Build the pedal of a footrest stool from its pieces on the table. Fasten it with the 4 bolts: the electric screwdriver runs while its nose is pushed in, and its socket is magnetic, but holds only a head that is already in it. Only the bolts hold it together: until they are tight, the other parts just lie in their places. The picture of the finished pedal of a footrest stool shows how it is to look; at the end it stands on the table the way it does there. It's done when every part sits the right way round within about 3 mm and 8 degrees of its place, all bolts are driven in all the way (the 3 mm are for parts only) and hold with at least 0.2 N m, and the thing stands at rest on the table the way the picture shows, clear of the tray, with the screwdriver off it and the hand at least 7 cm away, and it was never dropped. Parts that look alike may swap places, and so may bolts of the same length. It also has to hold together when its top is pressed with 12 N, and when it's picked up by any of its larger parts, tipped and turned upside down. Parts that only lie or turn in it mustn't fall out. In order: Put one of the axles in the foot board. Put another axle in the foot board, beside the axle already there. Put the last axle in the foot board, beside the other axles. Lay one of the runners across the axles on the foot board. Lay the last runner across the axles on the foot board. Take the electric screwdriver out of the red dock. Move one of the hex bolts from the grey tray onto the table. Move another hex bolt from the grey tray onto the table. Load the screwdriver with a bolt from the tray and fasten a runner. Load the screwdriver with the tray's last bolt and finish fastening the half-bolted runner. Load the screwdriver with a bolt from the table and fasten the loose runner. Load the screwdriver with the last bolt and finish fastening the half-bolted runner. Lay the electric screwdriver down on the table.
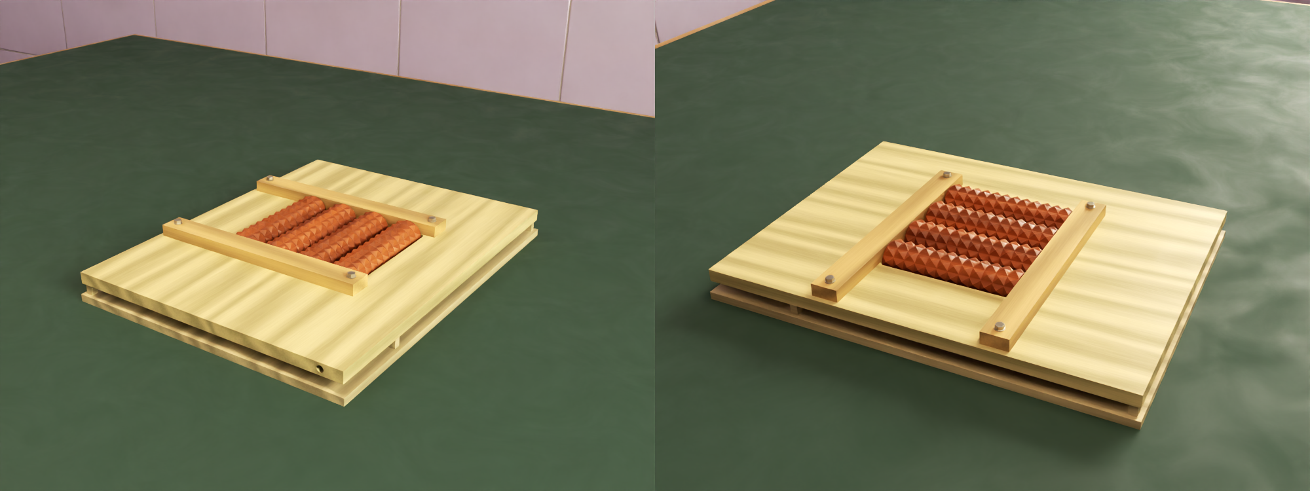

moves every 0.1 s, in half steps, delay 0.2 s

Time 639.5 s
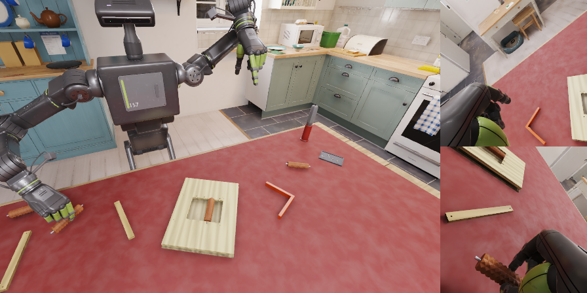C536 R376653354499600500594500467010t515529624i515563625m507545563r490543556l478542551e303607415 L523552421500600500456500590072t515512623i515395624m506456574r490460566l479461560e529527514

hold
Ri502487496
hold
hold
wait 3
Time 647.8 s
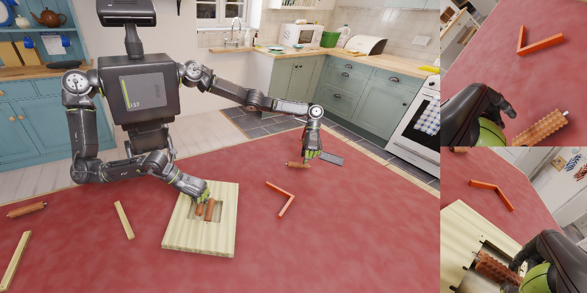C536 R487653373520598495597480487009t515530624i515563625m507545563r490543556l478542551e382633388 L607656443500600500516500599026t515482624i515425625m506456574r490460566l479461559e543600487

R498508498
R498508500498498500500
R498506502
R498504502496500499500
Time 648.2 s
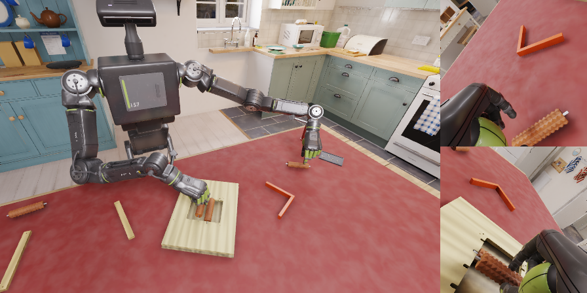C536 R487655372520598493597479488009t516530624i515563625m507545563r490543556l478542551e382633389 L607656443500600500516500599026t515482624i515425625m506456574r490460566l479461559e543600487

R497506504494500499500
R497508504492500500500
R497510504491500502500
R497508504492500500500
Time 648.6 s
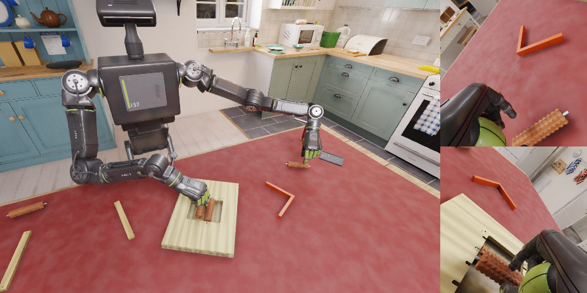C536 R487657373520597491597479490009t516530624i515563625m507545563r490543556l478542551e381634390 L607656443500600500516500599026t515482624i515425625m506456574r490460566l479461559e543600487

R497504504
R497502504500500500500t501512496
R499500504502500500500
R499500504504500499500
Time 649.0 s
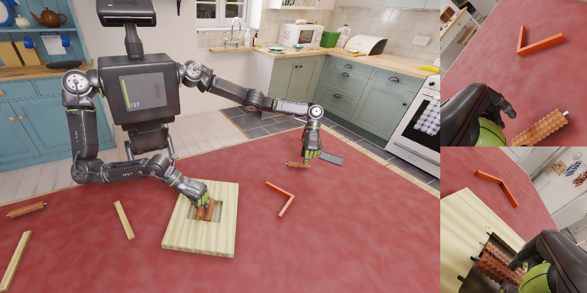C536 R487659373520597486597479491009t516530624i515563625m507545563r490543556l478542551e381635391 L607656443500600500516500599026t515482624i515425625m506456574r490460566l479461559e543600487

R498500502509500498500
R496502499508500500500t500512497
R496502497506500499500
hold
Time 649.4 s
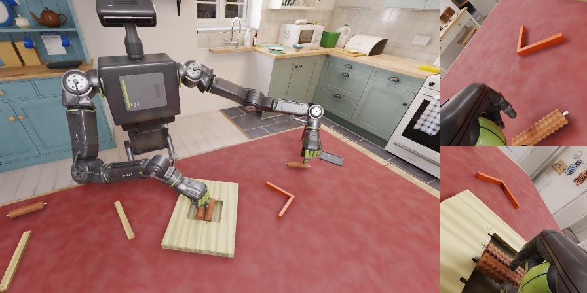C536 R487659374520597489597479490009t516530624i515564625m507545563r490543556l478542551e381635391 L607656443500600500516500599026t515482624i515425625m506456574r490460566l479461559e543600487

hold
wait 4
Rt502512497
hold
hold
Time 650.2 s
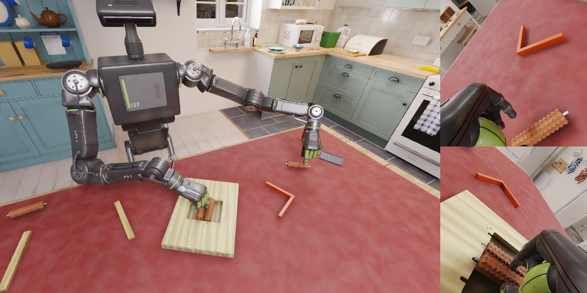C536 R487660373520598492597479489009t515530624i515563625m507545563r490543556l478542551e381635391 L607656443500600500516500599026t515482624i515425625m506456574r490460566l479461559e543600487

hold
Rt501512497
R498500500
R498502500502500498500
R498504500504500499500
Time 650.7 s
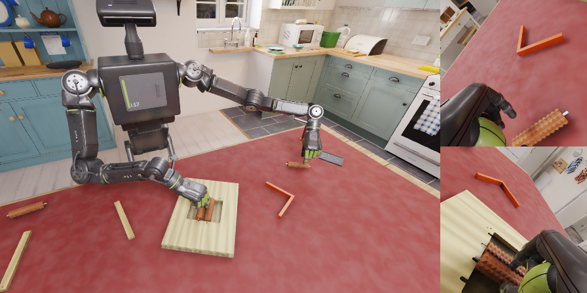C536 R487660373520598492597479489009t516530624i515563625m507545563r490543556l478542551e381635391 L607656443500600500516500599026t515482624i515425625m506456574r490460566l479461559e543600487

R496504499
R498504500502500500500
R498504500
R498498502
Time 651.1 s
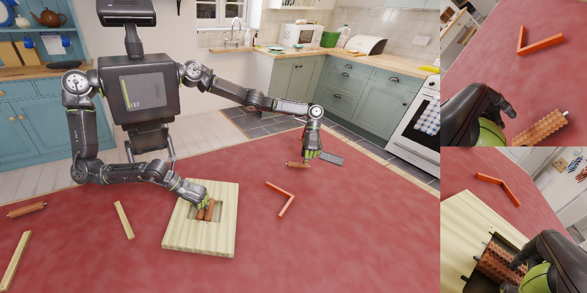C536 R487661373520598494597479489009t516530624i515563625m507545563r490543556l478542551e380635391 L607656443500600500516500599026t515482624i515425625m506456574r490460566l479461559e543600487

hold
hold
hold
hold
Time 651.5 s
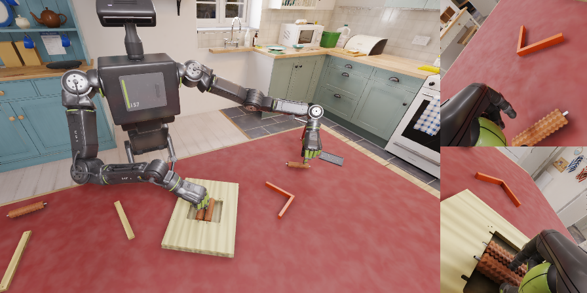C536 R487661373520598495597479489010t516530624i515563625m507545563r490543556l478542551e381635391 L607656443500600500516500599026t515482624i515425625m506456574r490460566l479461559e543600487

hold
Rt500510498i501491498
R498498500502500498500t500503499i500497499
Rt500499500i500501500
Rt500497500i500503500
Rt500496500i500505500
R498498502
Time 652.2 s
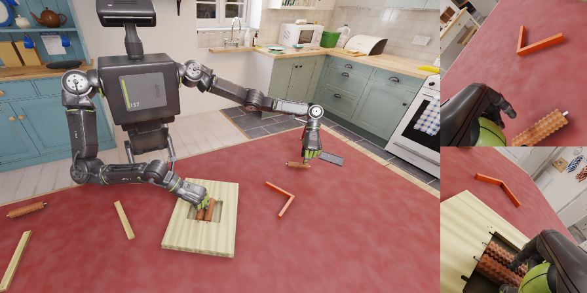C536 R487661373521598496597479489011t515528625i515563625m507545563r490543556l478542551e380635391 L607656443500600500516500599026t515482624i515425625m506456574r490460566l479461559e543600487

hold
Ri500505501
Rt501499500i500507501m500499502r500499502l500499501
R500494500t500499500i499508501m500499506r500498503l501498503
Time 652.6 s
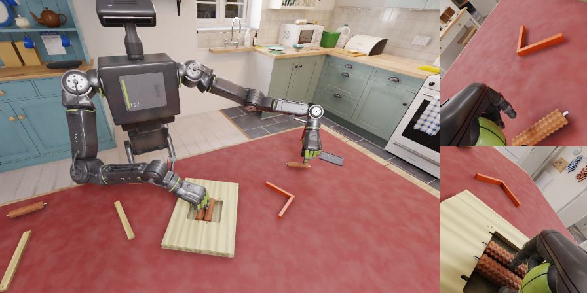C536 R487661373521598496597479488016t515524624i516565625m507545563r490543556l478542551e380635391 L607656443500600500516500599026t515482624i515425625m506456574r490460566l479461559e543600487

R500490500i499509501m500498507r501497505l501497504
R500482500i499509501m500499507r500499506l501499505
R498474500i499508501m500500502
R489468494i500503500m500501504r500500504l500500502
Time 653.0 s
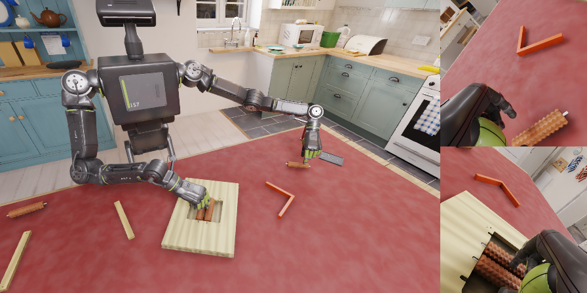C536 R487660373521598496597479489017t515524624i515568625m507543569r490540560l479539555e380635390 L607655443500600500516500599026t515482624i515425625m506456574r490460566l479461559e543600487

R478466487i500497500r500500502l500500502
R468466486i500496500r500500502
R464468485l500500502
R472478488
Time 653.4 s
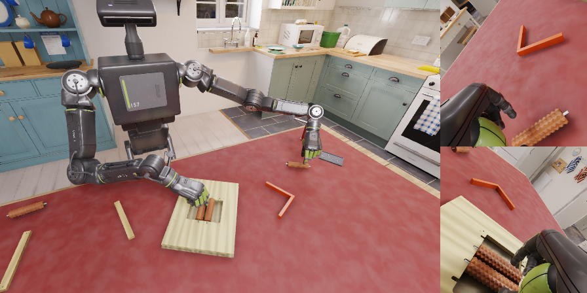C536 R484654371521598495597479489020t515523624i515573626m507543574r490540565l479539558e379633388 L607656443500600500516500599026t515482624i515425625m506456574r490460566l479461559e543600487

R483486493
R490492498
hold
hold
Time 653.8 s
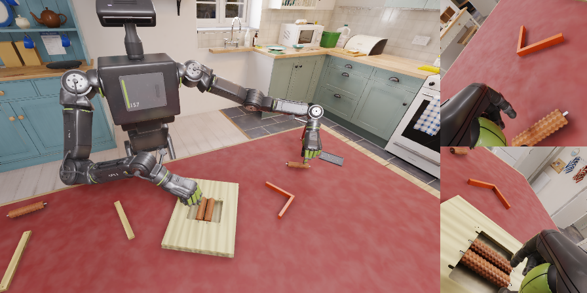C536 R479650369521598496597479489019t515523624i515571626m507543574r490541566l478539560e375632386 L607656443500600500516500599026t515482624i515425625m506456574r490460566l479461559e543600487

hold
hold
R498498500
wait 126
L491502502
L483512505500498498500
L478520508498496498500
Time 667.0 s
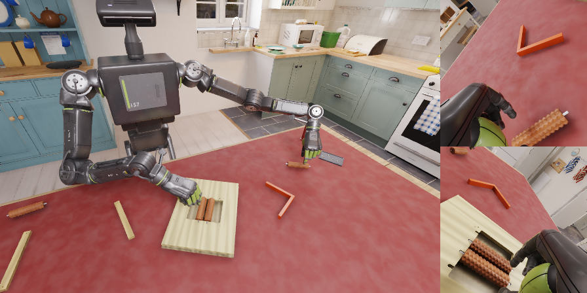C536 R479650369521598496597479489019t515523624i515571626m507543574r490541566l478539560e375632386 L607656443500600500516500599026t515482624i515425625m506456574r490460566l479461559e543600487

R498498502 L480524508498496498500
L485524505
L490520500
L494514499
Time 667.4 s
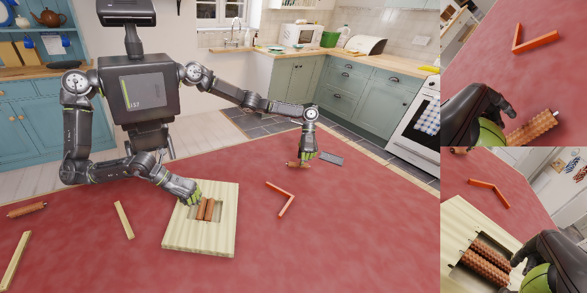C536 R479650369521598496597479489019t515523624i515571626m507543574r490541566l478539560e375632386 L603660445501600500514500599026t515482624i515425625m506456574r490460566l479461559e540606493

L496508501
L498502502
hold
hold
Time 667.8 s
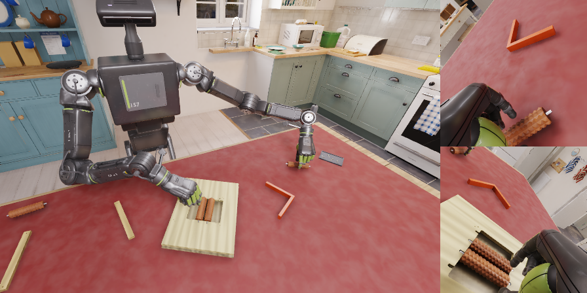C536 R479650369521598496597479489019t515523624i515571626m507543574r490541566l478539560e375632386 L602664445501600500514500599026t515482624i515425625m506456574r490460566l479461559e539608493

hold
Lt500495500i500505500
hold
Lt500495500i500505500
Lt500496500i500505500
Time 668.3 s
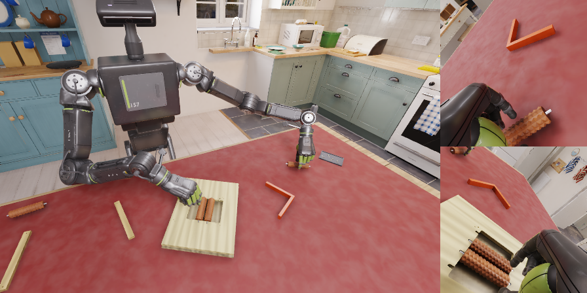C536 R479650369521598496597479489019t515523624i515571626m507543574r490541566l478539560e375632386 L603664445501600500514500599025t515481624i515426626m506456574r490460566l479461559e539608493

Lt500497500i500505500
Lt500497500i500506500
Lt500496500i500506500
Li500506500
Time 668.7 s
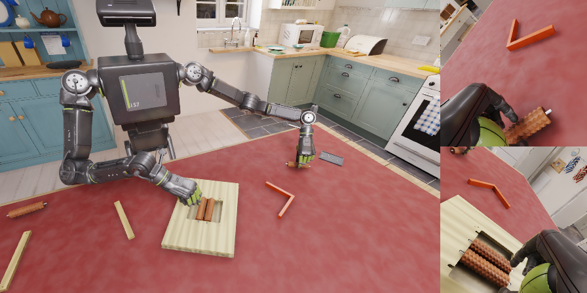C536 R479650369521598496597479489019t515523624i515571626m507543574r490541566l478539560e375632386 L603664445501600500514500599015t515475624i515433626m506456574r490460566l479461559e539608493

Lt500496500i500501499
Lt500499500
L498494502t500496499i501507498
L498488502t500492498i501512498m500500497r500499498l500499498
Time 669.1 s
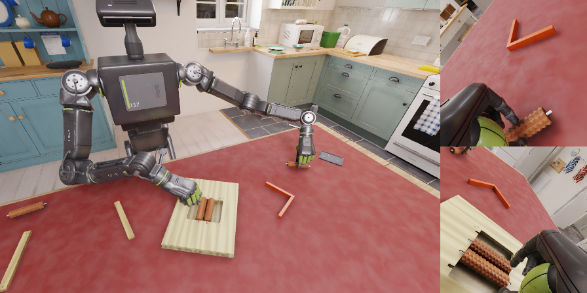C536 R479650369521598496597479489019t515523624i515571626m507543574r490541566l478539560e375632386 L603664444501600500514500599011t516472624i515436626m506456574r490460566l479461559e539608493

L496478501t501489497i502515497r500500497l501500497
L496466501t501488497m500500497l501499497
L498458502t501487497i502513496m500500497r500500497l501499497
L498456502m500500497r500500497
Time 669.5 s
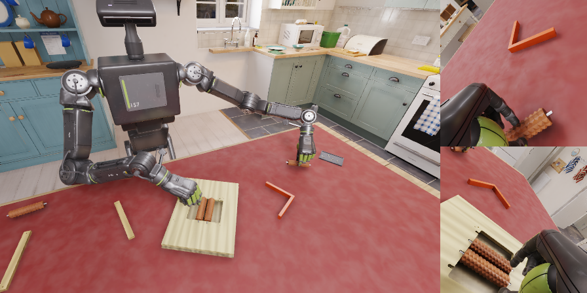C536 R479650369521598496597479489019t515523624i515571626m507543574r490541566l478539560e375632386 L603662445502600500514500599009t515472624i515439626m506456572r490460563l479461557e539607494

L496464501m500500497l500500498
L496474501m500500497r500500497l500500498
L498482502m500500497l500500498
L498490500m500500497r500499497l500499498
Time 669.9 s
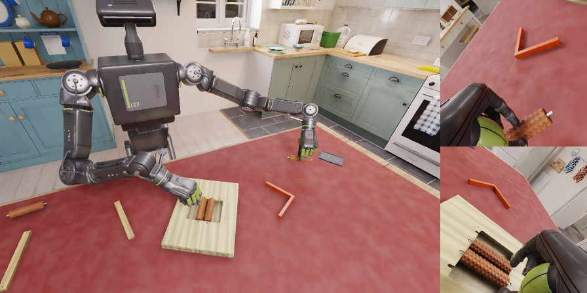C536 R479650369521598496597479489019t515523624i515571626m507543574r490541566l478539560e375632386 L603654445502600500514500599009t515472624i515439626m506456568r491460560l479460554e540605496

Lm500500497l500499498
Lm500500497r499499498
Lm500499498r499499499l500499499
hold
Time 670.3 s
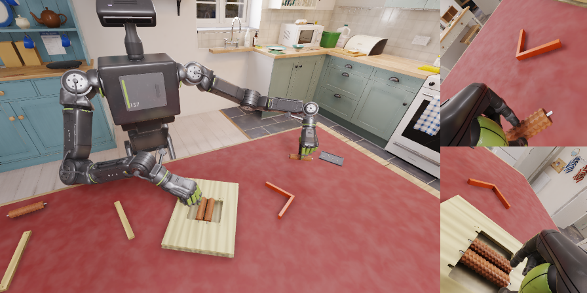C536 R479650369521598496597479489019t515523624i515571626m507543574r490541566l478539560e375632386 L603653445501600500514500599009t515472624i515439626m506456564r491459557l479459552e540605496

Li502512496r500498499
Lt501487496
hold
hold
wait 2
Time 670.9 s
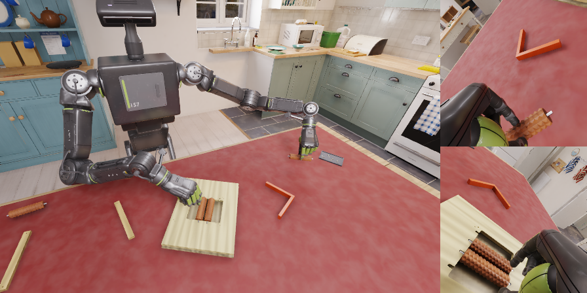C536 R479650369521598496597479489019t515523624i515571626m507543574r490541566l478539560e375632386 L603653445501600500514500599010t515471624i515439626m506455563r490457556l478458551e540605496

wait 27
R492498500 L494492499498500498500
R470498496498500502500 L479476494495504495500
R445498491497500504500 L462458488492510490500
R423500487497500505500 L449442482488516487500
R409500484495500505500t500498500i500501500 L440432476487518485500
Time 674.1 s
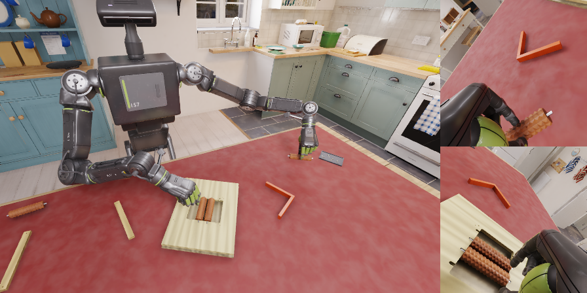C536 R477650368520598495597479489019t515523624i515571626m507543574r490541566l478539560e373632385 L601651444503600498515502599010t515471624i515439626m506455563r490457556l478458551e539606499

R404500481495502505500 L436428475485520485500
R402502481496502507500 L435426477485520485500
R402502481496500507500 L436426475483520484500
R404504481495500507500t500497500i500503500 L436428471483520484500
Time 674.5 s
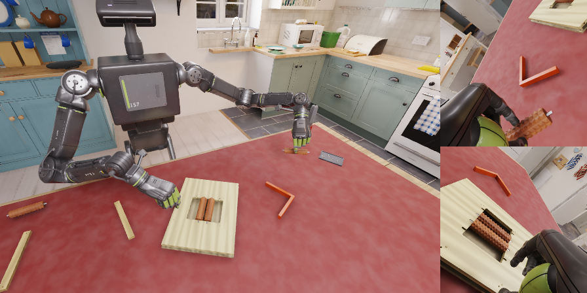C536 R461650365517598492598482489020t515522624i515572626m507543574r490541566l478539560e356630385 L591639439513599489526507596010t515471624i515439626m506455563r490457556l478458551e534609509

R403506483495502507500 L436428471485520485500t502487497
R400504482496502507500 L436428471485522485500
R400504482496500507500 L434428473483522482500
R402504481495500507500 L434428475483520482500
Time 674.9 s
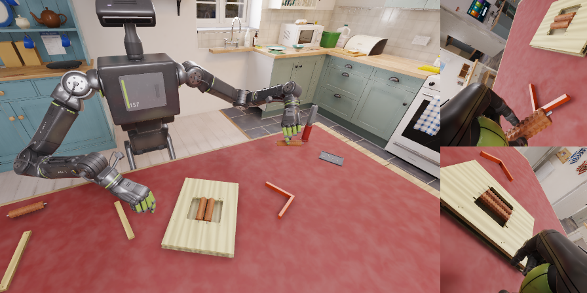C536 R436651360511599487599487488025t515520624i515574626m507544574r490541566l478539560e336623388 L576621432523593473544515589010t516471624i515439626m506455563r490457556l478458551e532611512

R404504481495502507500 L436428475485520485500
R406504481496502507500 L436426473485520485500
R405502483497502505500 L438426473483520484500t500487496
R403502487497506505500 L438426471483522484500
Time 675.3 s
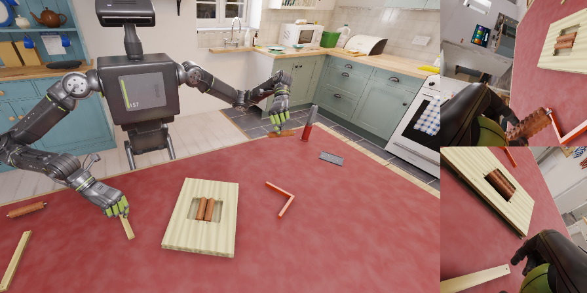C536 R414652356506598483599492488026t515519624i515575626m507544574r490541566l478539560e318611392 L562605425530585457560518578010t516471624i515439626m506455563r490457556l478458551e532612510

R399502494499514504500 L438424471483522482500
R400500502502520500500 L440428472485520485500
R406496512504524499500 L442442472488520487500
R411492517506528499500e502340500 L444460473492520488500e520464494
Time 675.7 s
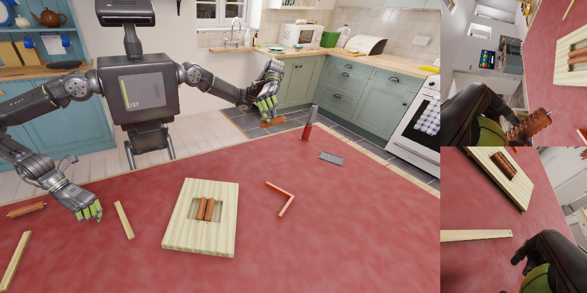C536 R393653353501598481598496482026t515519624i515575626m507544574r490541566l478539560e303589398 L549588418532575443574518565009t516471624i515439626m506455563r490457556l478458551e535608507

R413492519507530497500 L447488471498518489500
R406494520507532497500 L445512467505518493500
R404498522509532498500 L444538464515518497500
R404498520509532498500 L440558462521518498500
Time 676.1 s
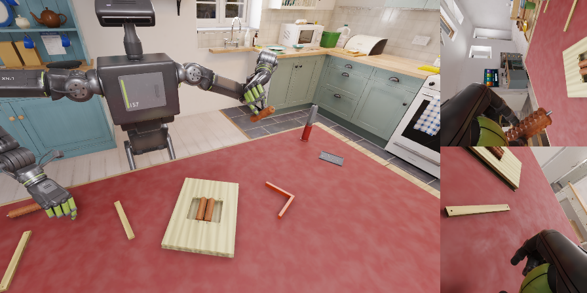C536 R372652356499599485592495462026t515519624i515575626m507544574r490541566l478539560e301556400 L536580411530569434584514553009t516471624i515439626m506455563r490457556l478458551e540600505

R404498520509534498500 L441566460523520498500
R402500519508534500500 L441568460523520498500e509512434
R402498519508532500500 L443570458525518499500
R406496520509532498500 L443570458525518499500
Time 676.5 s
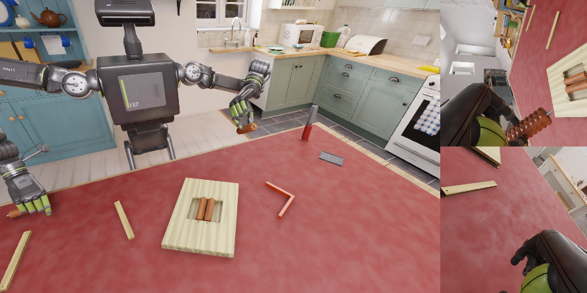C536 R351651360499600491580496440026t515519624i515575626m507544574r490541566l478539560e299546412 L523592403523578441591505542009t516471624i515439626m506455563r490457556l478458551e543593501

R411498519507532497500 L443568460525518499500
R415500520506530499500 L444566462523518498500
R429508517504522499500 L444566462523520496500
R451516511504516499500 L444566462525520497500
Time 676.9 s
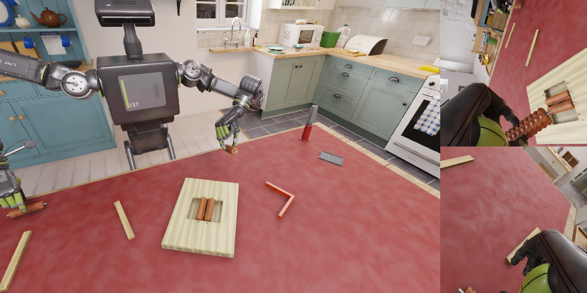C536 R333651364499600497565498424026t515519624i515575626m507544574r490541566l478539560e300539418 L511606396517586452595498531009t516471624i515439626m506455563r490457556l478458551e543601482

R473518505 L442568462525518499500
R491516502 L444570464523518498500
R500508502500502502500 L446572463523518498500
R502502502 L446570463525518499500
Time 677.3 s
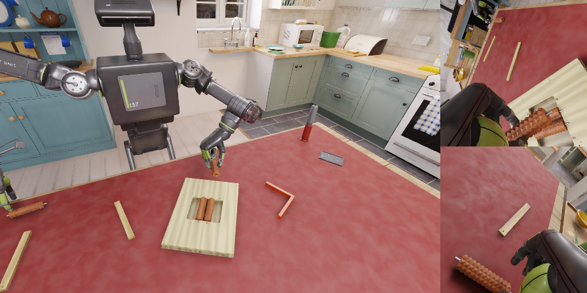C536 R319654367500600500552500414026t515519624i515575626m507544574r490541566l478539560e300539418 L498621387513594468598491515009t516471624i515439626m506455563r490457556l478458551e537607463

L446566465523516498500
L450564466519516498500
L463558472515512499500
L477548483511508498500
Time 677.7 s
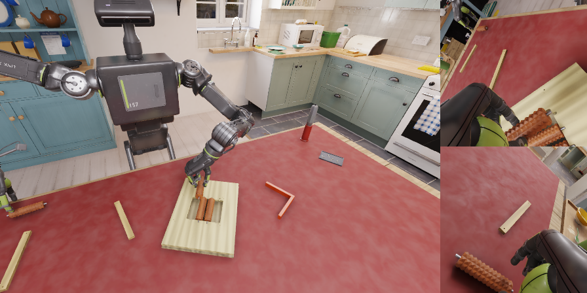C536 R318656367500600500551500414026t515519624i515575626m507544574r490541566l478539560e299540419 L484640378511598486599488498009t516471624i515439626m506455563r490457556l478458551e527611447

R502496502 L489534494
L496520499
L500508502
hold
